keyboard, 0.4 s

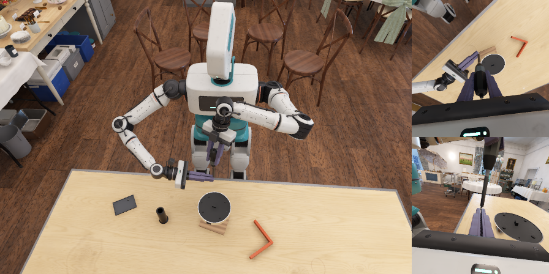R -6 1059 614, 99 14 -8, -8 1 -100, 2. L 3 894 607, -17 95 -25, 82 0 -57, 30. Base. Camera 2026, -2 77 63, 100 3 0

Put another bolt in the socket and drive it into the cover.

R> r1 s1 l1 z3 L> f4 x30
